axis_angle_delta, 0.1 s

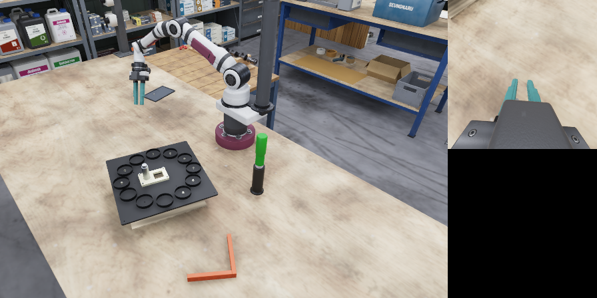R 208 -421 80, 37 35 -86, 49 -86 -14, 20. Camera 798 796 810, -54 -58 -61, -74 67 1

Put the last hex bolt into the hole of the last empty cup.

position: -3.0 -3.6 -0.7; rotation: -0.76 0.17 0.62 9.6
